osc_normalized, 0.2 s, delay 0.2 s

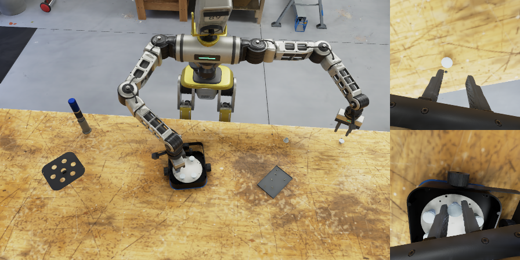R 512 -113 56, 0 0 -100, -87 -50 0, 25. L 261 685 76, 4 3 -100, -45 -89 -5, 42. Base. Camera 1158 27 1245, -59 -5 -81, -8 100 0

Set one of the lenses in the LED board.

[0.000, 0.000, 0.000, 0.000, 0.000, 0.000, 0.99, 0.031, 0.017, -0.077, -0.017, 0.010, 0.086, 0.24, 0.000, 0.000, 0.000]
